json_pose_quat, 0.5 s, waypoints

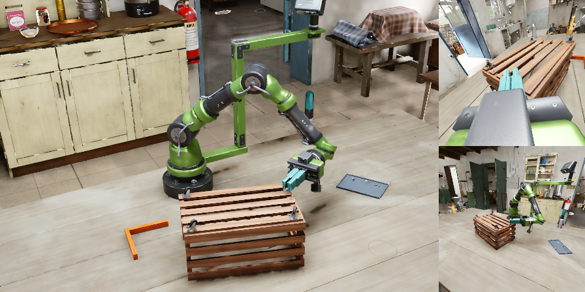R 387 156 171, 47 -88 -6, -88 -47 -1, 6. Camera 1514 -548 981, -81 36 -46, 42 90 -4
{"arm": {"position": [0.387, 0.156, 0.171], "rotation": [0.351, 0.621, -0.378, 0.590], "gripper": 0.006}}

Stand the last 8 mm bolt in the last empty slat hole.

{"arm": {"position": [0.389, 0.157, 0.167], "rotation": [0.350, 0.623, -0.378, 0.588], "gripper": 0.000}}
